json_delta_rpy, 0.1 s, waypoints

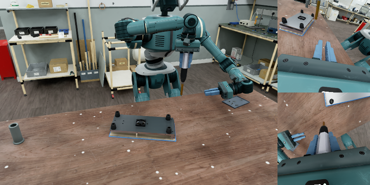R 441 -53 307, 0 0 -100, -35 -94 0, 29. L 443 104 130, -33 -92 -21, -94 33 6, 10. Base. Camera 1293 -551 656, -85 26 -47, 29 96 1

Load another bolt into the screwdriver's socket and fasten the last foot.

{"right": {"position": {"x": 6.0, "y": -42.4, "z": -3.1}, "rotation": {"roll": -0.1, "pitch": -0.1, "yaw": 0.0}, "grip": 0.00}, "left": {"position": {"x": -9.9, "y": 53.3, "z": -10.4}, "rotation": {"roll": 13.9, "pitch": -0.3, "yaw": 1.5}}}
